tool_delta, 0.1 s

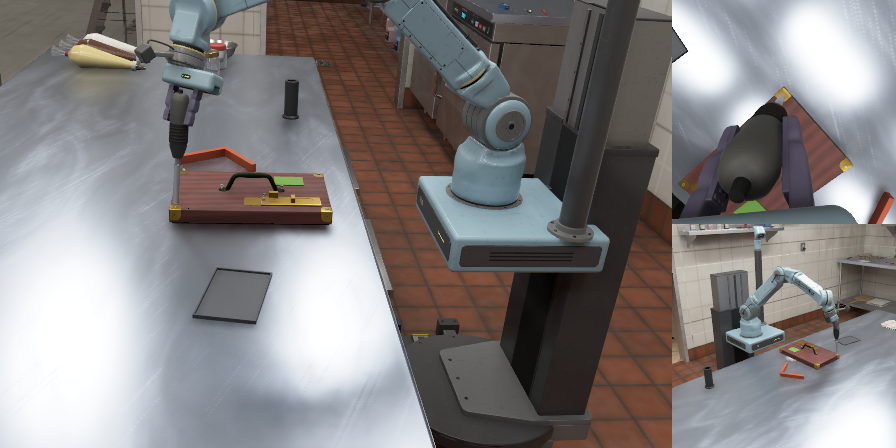R -272 380 1218, -20 90 -38, -91 -3 41, 33. Base. Camera 586, 3 43 90, 100 -7 0

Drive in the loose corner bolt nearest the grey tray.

R497501504500500500467 B500500500
